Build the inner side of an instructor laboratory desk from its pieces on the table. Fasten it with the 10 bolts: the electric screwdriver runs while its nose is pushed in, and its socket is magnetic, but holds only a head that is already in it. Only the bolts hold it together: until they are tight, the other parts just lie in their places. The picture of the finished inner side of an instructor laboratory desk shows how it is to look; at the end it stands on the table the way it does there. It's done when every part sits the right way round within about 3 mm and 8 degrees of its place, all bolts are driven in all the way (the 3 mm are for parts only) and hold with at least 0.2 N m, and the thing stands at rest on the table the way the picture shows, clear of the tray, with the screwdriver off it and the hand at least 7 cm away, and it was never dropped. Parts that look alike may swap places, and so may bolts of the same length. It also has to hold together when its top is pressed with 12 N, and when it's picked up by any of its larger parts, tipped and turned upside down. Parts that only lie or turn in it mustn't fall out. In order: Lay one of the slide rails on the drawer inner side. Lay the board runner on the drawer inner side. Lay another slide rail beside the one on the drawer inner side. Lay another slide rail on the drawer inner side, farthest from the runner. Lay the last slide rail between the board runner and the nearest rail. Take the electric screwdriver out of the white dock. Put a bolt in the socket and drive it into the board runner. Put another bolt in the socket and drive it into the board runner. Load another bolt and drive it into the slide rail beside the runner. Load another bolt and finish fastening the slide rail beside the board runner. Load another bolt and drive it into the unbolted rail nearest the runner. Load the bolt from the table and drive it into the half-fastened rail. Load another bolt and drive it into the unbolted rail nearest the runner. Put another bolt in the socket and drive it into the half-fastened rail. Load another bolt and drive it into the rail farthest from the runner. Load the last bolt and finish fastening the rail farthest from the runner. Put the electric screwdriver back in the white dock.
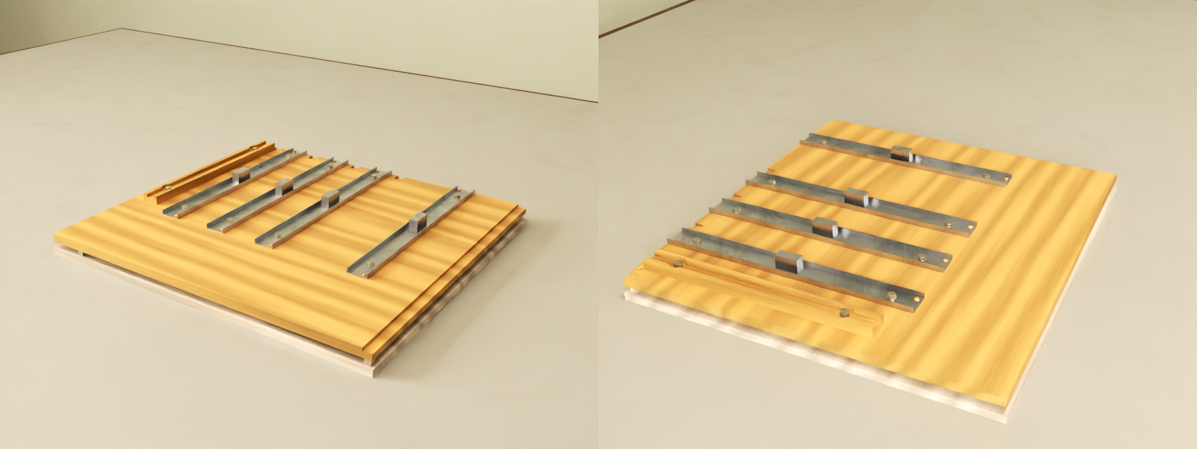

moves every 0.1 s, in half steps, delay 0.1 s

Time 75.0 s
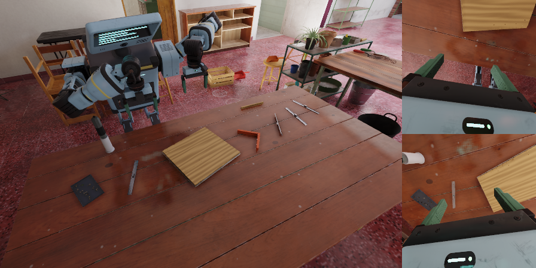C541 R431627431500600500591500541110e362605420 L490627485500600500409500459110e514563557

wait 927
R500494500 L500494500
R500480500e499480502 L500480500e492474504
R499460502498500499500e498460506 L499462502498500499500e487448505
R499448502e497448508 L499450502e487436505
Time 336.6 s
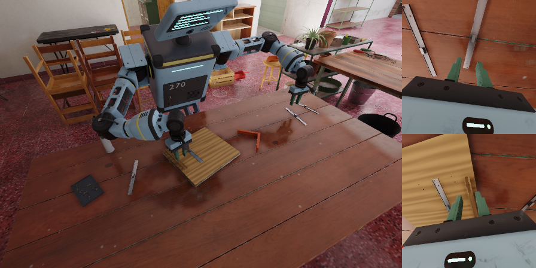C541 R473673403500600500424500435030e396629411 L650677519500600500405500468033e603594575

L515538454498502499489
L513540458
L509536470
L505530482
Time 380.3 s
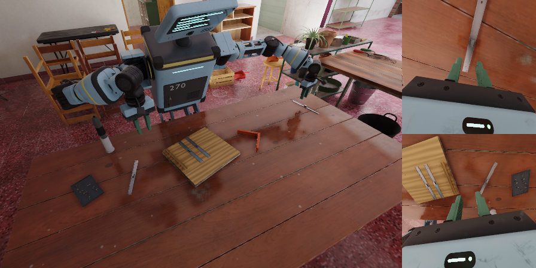C541 R441624396500600500423500437030e370593415 L675679542500600499417500444026e606600569

L521538466
L513534478501500498500
L507530490
L503526500
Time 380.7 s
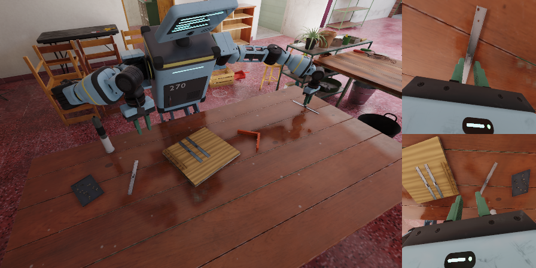C541 R441624396500600500423500437030e370593415 L679687535500600500417500444023e609609559

L500520500
L500514500
hold
L500500500500500500477
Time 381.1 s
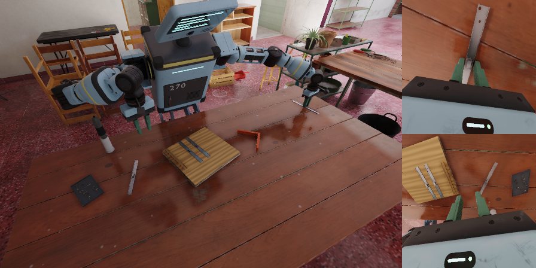C541 R441624396500600500423500437030e370593415 L679691535501600500417501444023e609611557

hold
hold
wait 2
L500500500
hold
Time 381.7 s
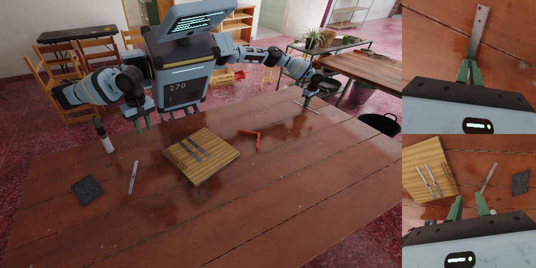C541 R441624396500600500423500437030e370593415 L679691535501600500417501444007e609611556

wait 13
L500490500
L498474499
L492454497500502500500
L483440496500506500500
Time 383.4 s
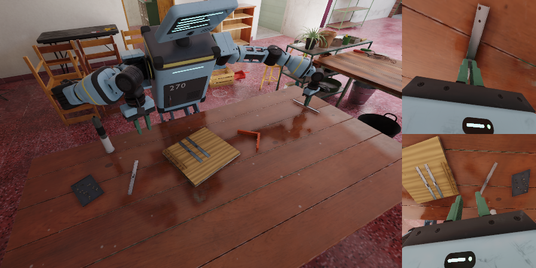C541 R441624396500600500423500437030e370593415 L679687535501600500417501444007e609610558

L467446484500516500500
L447464470499528502500
L428484460499538502500
L414496452500544500500
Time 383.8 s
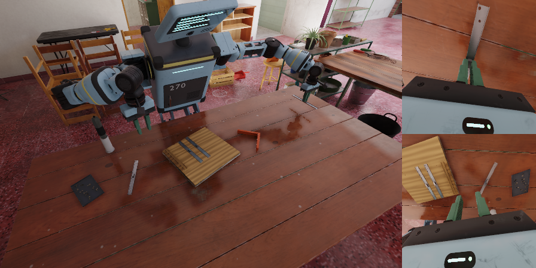C541 R441624396500600500423500437030e370593415 L670677530501600500409501458007e607601567

L406500449502546501500
L408498450500546503500
L410498451499548502500
L408500450499548502500
